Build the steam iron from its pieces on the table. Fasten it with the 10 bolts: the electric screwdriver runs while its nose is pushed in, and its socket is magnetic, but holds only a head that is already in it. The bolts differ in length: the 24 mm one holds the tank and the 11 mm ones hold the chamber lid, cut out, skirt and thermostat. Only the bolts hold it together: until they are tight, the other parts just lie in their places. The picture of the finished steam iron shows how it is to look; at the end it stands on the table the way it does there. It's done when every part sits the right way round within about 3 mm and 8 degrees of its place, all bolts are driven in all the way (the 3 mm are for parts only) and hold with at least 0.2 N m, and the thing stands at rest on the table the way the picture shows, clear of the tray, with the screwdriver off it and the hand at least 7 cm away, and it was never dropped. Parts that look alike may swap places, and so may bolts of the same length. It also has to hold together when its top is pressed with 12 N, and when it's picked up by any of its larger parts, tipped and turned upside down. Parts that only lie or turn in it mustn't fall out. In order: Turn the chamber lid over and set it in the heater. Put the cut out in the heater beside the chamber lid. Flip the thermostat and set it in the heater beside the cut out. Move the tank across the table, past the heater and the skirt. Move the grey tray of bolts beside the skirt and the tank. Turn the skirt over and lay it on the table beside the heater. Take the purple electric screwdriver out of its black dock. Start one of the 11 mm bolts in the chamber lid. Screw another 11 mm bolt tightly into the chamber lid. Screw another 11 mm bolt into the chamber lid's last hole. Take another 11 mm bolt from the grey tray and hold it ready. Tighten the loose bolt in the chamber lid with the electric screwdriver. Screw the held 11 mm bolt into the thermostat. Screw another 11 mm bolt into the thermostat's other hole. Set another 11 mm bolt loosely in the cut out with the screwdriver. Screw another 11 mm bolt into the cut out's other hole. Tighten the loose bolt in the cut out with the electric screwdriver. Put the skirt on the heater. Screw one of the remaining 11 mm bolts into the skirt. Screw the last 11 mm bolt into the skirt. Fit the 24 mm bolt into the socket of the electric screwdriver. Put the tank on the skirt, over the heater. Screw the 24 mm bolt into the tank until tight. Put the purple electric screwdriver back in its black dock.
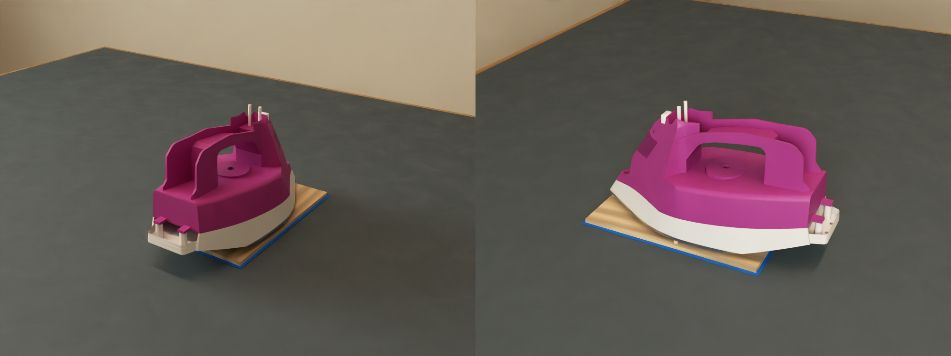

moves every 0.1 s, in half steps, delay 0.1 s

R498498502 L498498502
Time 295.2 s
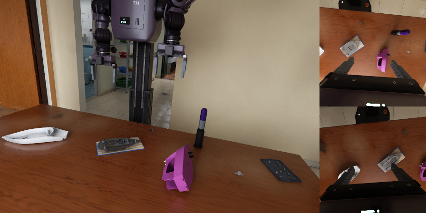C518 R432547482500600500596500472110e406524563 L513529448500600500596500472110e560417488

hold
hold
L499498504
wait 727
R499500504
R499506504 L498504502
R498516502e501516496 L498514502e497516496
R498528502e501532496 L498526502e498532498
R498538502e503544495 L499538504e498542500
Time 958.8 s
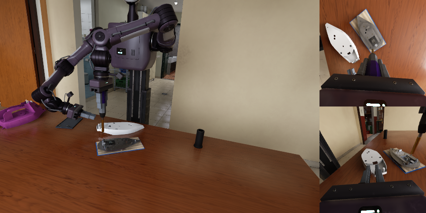C518 R417601485594532514516498401014e353543542 L440571446500600500472500404029e505469468

R485502524498458512500 L509514491
R483502524496456513497 L509514493
R479504525492452515496 L506512497
R477504527492450515509 L502510500
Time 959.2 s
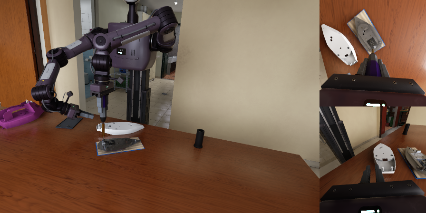C518 R413602489581541541546497411014e354527522 L442575443500600500472500404029e505471468

R477504525492450515500 L502510502
R473504528488440516500e585442428 L503508504
R462506535480420517500e588426434
R453506539476408515500
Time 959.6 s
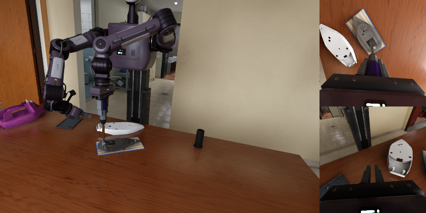C518 R406603494552554566579497439013e368514506 L442577443500600500472500404029e505473467

R447506537471402512497e562430465
R446508534469398506500
R447508527470398500509
R451510525471400494497e496454501
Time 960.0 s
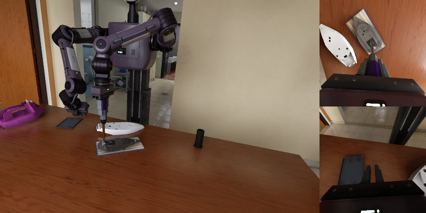C518 R395605500495571570599498510010e379497498 L442577443500600500472500404029e504473467

R454508520470400488500e471464510 Le494502501
R458504516473400481500e452474519
R461504513479402477500e433486529
R466508515482400474500e406510549
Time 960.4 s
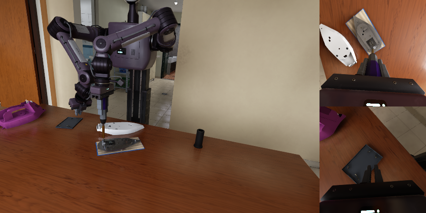C518 R385606504462586535564497576007e373488500 L442577443500600500472500404029e504472467

R469504512486400472503e386514570 Le494500501
R472502514492404471500e392500581
R474504518498412472500
R478504519503416475500
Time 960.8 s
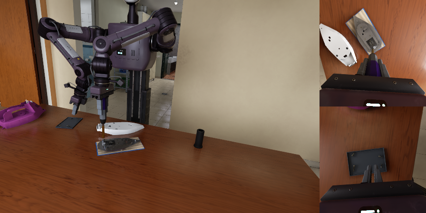C518 R378608507470595501496497600008e351489514 L442577443500600500472500404029e504472468

R482500519507420477500e430480594
R483502521509422479500e434500606
R481504521511422478500e442516609
R481512525515422480500e456532597
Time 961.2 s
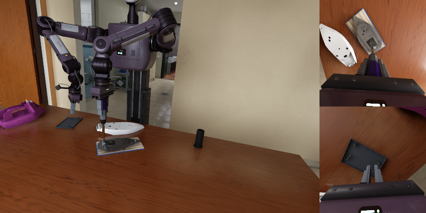C518 R373609511489599494440498580010e335486535 L442577443500600500472500404029e504473467

R483520522514430484500e475538568
R490530515509460491500e490538530
R499526504502486498500e499532506
R504512499 Le494498499
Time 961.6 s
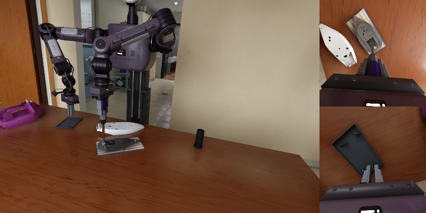C518 R370614515500600501413500550010e328493551 L441577444500600500472500404029e504473468

Re501506496
Le491494495
Re500508500
Le493496495
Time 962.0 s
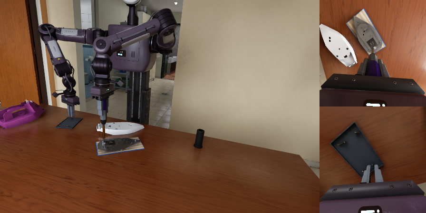C518 R370614514500600500413500550010e329494550 L442577443500600500472500404029e505473468

Re500508500
R502498500 Le494496497
Re500508500
Le494496497
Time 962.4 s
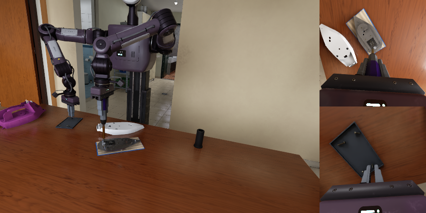C518 R370615515500600500413500550010e329494550 L442577443500600500472500404029e504473468

Re500506500
Le494496497
Re500508500
Le494498497
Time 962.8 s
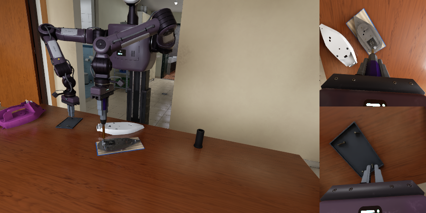C518 R370615515500600500413500550010e329494550 L442577443500600500472500404029e504473468

Re500506500
Le492496497
Re500508500
Le494496497
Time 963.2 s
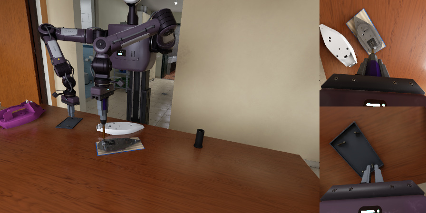C518 R370615515500600500413500550010e329494550 L442577443500600500472500404029e504473468

Re500508500
Le492496497
Re500508500
Le494496497
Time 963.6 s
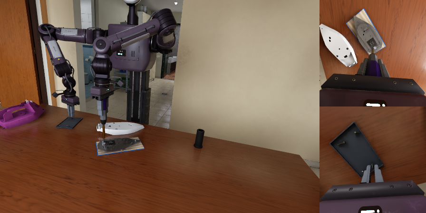C518 R370615515500600500413500550010e329494550 L441577443500600500472500404029e504473468

Re500508500
Le492496497
Re500508500
Le494496497
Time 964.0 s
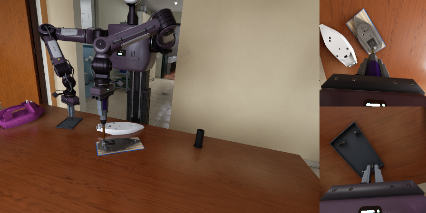C518 R370615515500600500413500550010e329494550 L442577443500600500472500404029e504473468

Re500506500
hold
hold
hold
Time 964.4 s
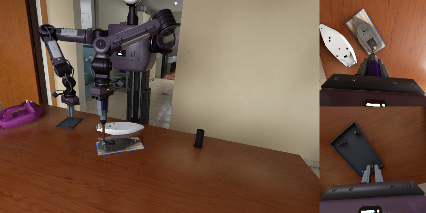C518 R370615515500600500413500550010e328495551 L442577443500600500472500404029e505474468

hold
hold
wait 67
R502506500500490500500e501510494
R502514498500482500500e501518494 Le494502499
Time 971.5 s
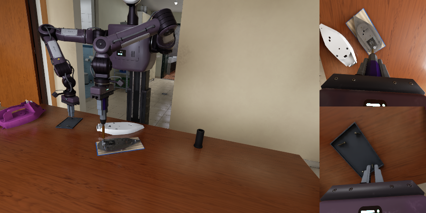C518 R370615515500600500413500549010e328495551 L442577443500600500472500404029e505473468

R502514500502484500500
R502512500500490500500e503514492
R502514502500494500500 Le494506499
R502508502e500516502
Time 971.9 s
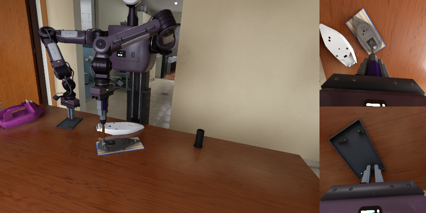C518 R370619514500600501408500539010e329498550 L442578443500600500472500404029e505474468

R502504500
hold
hold
R502500502500500500497
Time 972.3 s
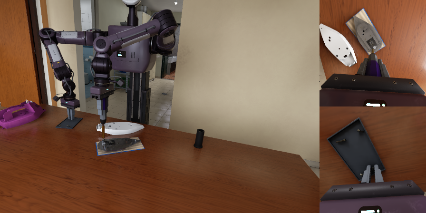C518 R370620514500600501408500539010e328500551 L442577443500600500472500404029e505474468

hold
hold
hold
hold
hold
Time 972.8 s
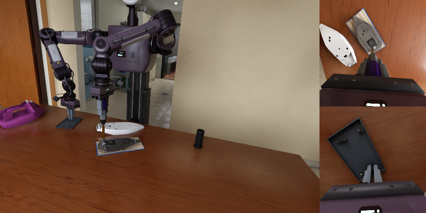C518 R370620514500600501408500539007e329500551 L442577443500600500472500404029e505474468

R502498500
R501496494
R502494488e503506492
R504498487 Le492496497
R503500492500500502504e503512496
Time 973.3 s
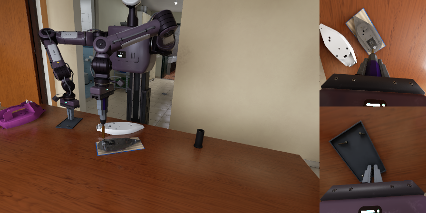C518 R370620512500600501408500539007e329501550 L442577443500600500472500404029e505475468

R501500496
R501500504500500500500
R502484502
R505472505498500500497e495502521
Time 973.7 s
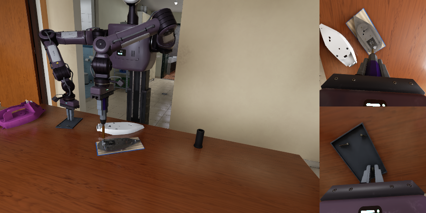C518 R370619511500600501408500539011e329502550 L442577444500600500472500404029e504473468

R506474511
R509482519
hold
R503498506502500500504
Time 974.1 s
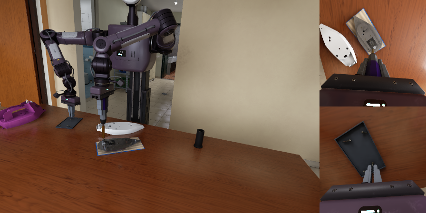C518 R371615514500600500408500539005e328502555 L442577443500600500472500404029e505474468

hold
hold
hold
hold
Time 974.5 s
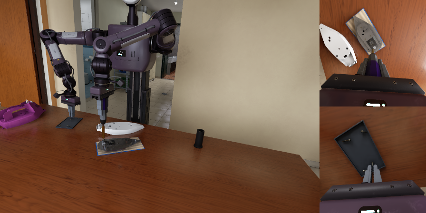C518 R371615514500600501408500539008e328502555 L442577443500600500472500404029e505474468

hold
hold
hold
hold
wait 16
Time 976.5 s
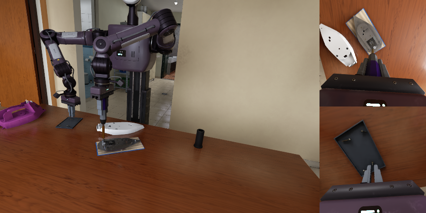C518 R371615514500600501408500539008e328502555 L442577443500600500472500404029e505474468

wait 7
R502502502 L502500502
R503512504498496500500 L502510502
R503522504498494502500 L502516502
R502522502 L502514500
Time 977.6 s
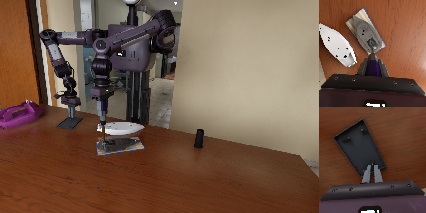C518 R371617514500600500407500537008e328502555 L442579443500600500472500404029e504474468

R502516502498500500492 L502510500
L504504501
R502500502500500500500 L504502503
hold
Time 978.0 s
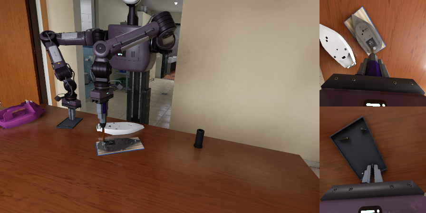C518 R372620514499600499407500537008e328504554 L442582443500600500472500404029e504476467

L502500502
hold
hold
L502498502
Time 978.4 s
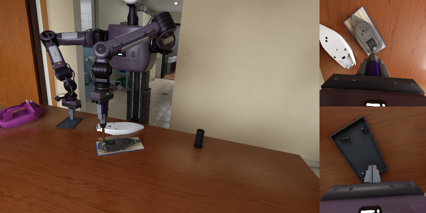C518 R372620514500600500407500536001e328504553 L442582443500600500472500404029e504477467

hold
hold
L502496502
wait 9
R500494502 L502498502
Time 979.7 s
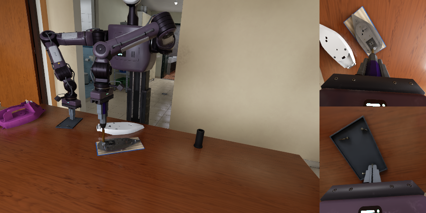C518 R372620514500600500407500536002e328504553 L441582443500600500472500404029e504477467

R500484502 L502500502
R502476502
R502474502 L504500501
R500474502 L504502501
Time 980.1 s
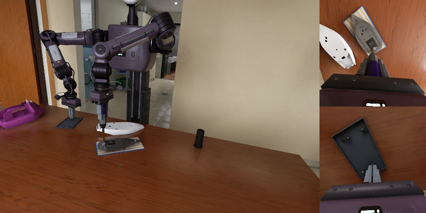C518 R372617514500600500407500536002e328503555 L441583443500600500472500404029e504477467

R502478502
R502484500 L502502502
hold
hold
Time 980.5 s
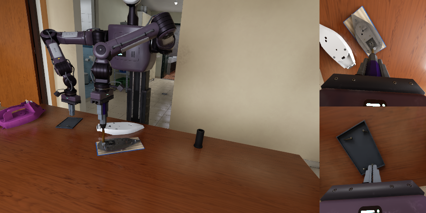C518 R371613514499600500407500536002e327501557 L441583443500600500472500404029e504477467

hold
R502498502
hold
hold
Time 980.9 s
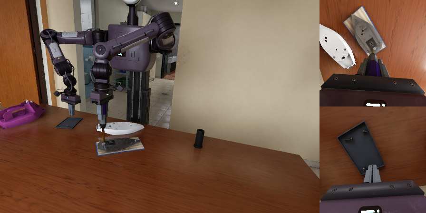C518 R371613514499600500407500536002e327501557 L441583443500600500472500404029e503477467

hold
hold
hold
L504500501
L504498503
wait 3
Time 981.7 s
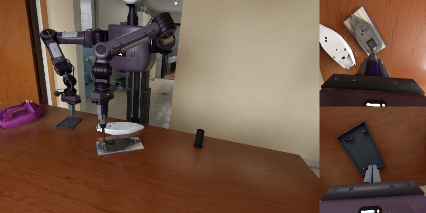C518 R371613514499600500407500537002e327501557 L442583443500600500472500404029e504477467

hold
L504500503
hold
L502498500
L500498500
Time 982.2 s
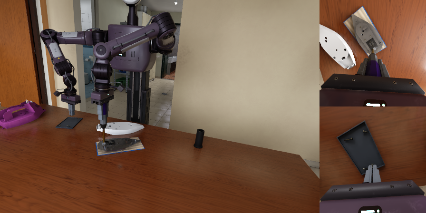C518 R371613514499600500407500537002e327501557 L442583444500600500472500404029e504477467

hold
hold
hold
hold
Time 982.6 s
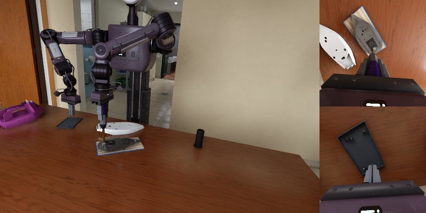C518 R371613514499600500407500536002e327501557 L442583443500600500472500404029e504477467

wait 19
R502496502
R502480502 L502500502
R504460499498498500500 L502504502
R516448486488490502500 L502506502
R532448469474482505500
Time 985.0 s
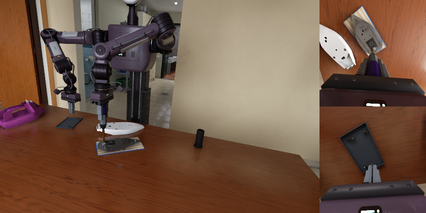C518 R372608514499600499407500536002e327500559 L442583443500600500472500404029e503477467

R552464449459470510500 L504506501
R570484434449460509500
R572494436448462505500 L502506502
R567494443452466502500e500528526
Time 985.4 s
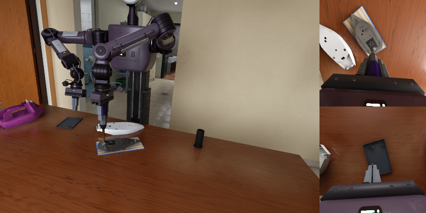C518 R382601504497596471401502515002e327500560 L442584443500600500472500404029e503478467

R562492447456468500500e502534530
R556494450455468496500e503538522
R558494450455468494500e507544507
R564492447453468492500
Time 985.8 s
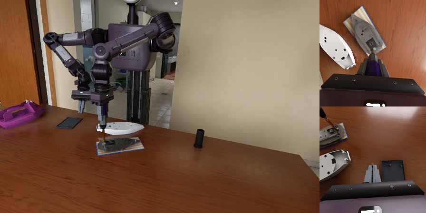C518 R396600492508581442401503489002e327507564 L442584443500600500472500404029e503478467

R573490442448464487500
R583490438443458481500
R587486440442456475500
R583486444448458475500
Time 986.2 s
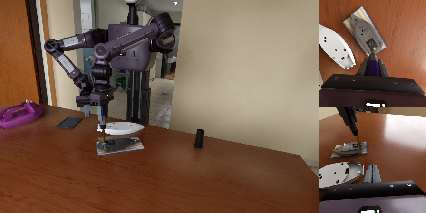C518 R411598479534553422408503462002e331518558 L442584443500600500472500404029e503478467

R574488452457466478500
R561492459470476484500
R540498470485488492500
R522502481496496499500
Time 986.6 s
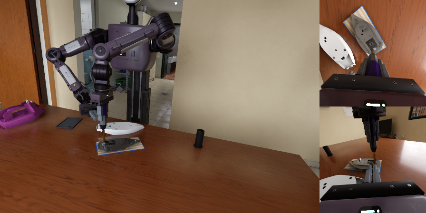C518 R426596467560520422421501439002e338529547 L442584443500600500472500404029e503478467

hold
hold
R502498502 L502504502
hold
